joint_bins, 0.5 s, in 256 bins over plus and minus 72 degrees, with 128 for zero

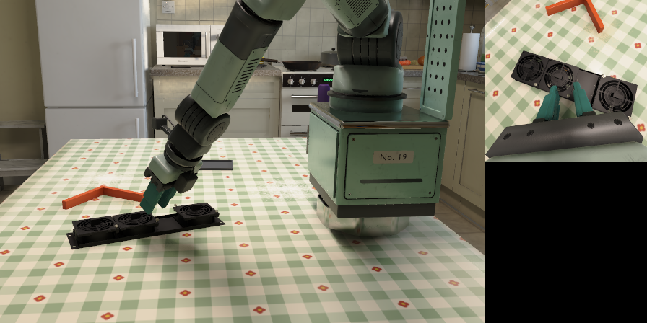R joints -60 64 -40 121 -10 -2 -88, 440 51 67, 42 -40 -82, -66 -75 2, 30. Camera 362 1009 400, -10 -96 -25, -100 10 1

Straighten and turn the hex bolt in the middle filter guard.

169 109 162 123 104 140 105 64
